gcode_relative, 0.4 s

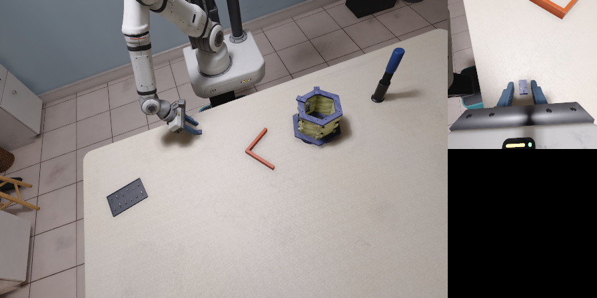R 356 -158 37, 10 52 -85, 98 -17 1, 35. Base. Camera 1062 -42 937, -53 -2 -85, 23 96 -17

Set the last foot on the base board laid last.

G91 G1 X0.6 Y-2.0 Z-6.5 A4.5 B-0.6 C0.0 S35.3
